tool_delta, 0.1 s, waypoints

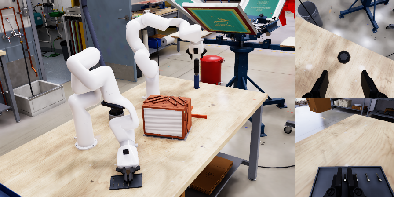R -147 879 1164, 4 47 -88, -100 0 -4, 10. L 322 637 2252, 9 87 49, 98 0 -18, 62. Camera 907, -3 39 92, 100 7 0

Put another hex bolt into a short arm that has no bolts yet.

R499500500500500500490 L500500500501500500500
